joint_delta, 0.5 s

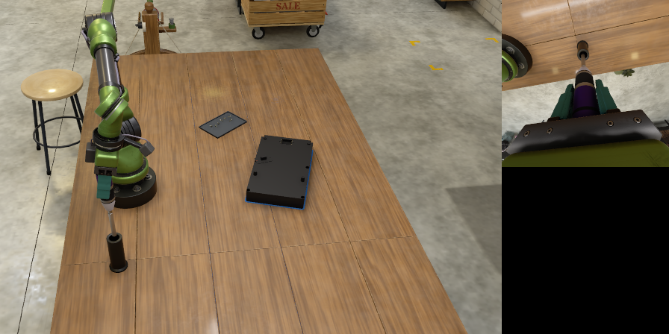R joints 57 -6 -27 109 -42 93 71, -25 -307 1028, -19 -1 -98, 1 -100 1, 38. Camera 143 -1389 1902, 13 78 -61, 99 -14 3

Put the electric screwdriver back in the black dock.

R503526487566549385548462
